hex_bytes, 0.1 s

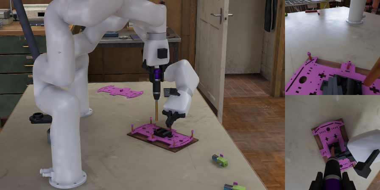R 55 447 1658, 1 100 -1, 88 0 48, 31. L 112 639 1650, -40 45 -79, -89 0 45, 0. Camera 709, 0 30 95, 100 0 0

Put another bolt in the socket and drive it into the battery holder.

7A27D77D5800800800C9B81B8227727FC7C27BFD7B
